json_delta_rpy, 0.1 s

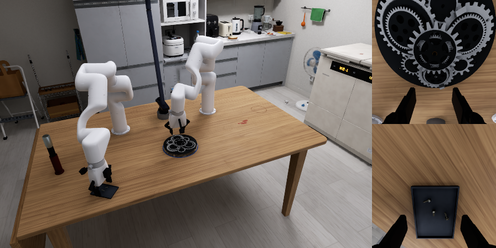R 595 -494 30, 1 0 -100, -79 62 0, 89. L 340 -16 84, -23 2 -97, -7 -100 -1, 64. Camera 1560 -420 902, -80 30 -52, 37 93 -3

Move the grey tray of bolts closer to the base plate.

{"right": {"position": {"x": 0.0, "y": -0.1, "z": 0.0}}, "left": {"position": {"x": 4.0, "y": 15.2, "z": 1.6}, "rotation": {"roll": 0.0, "pitch": -0.5, "yaw": -0.1}}}
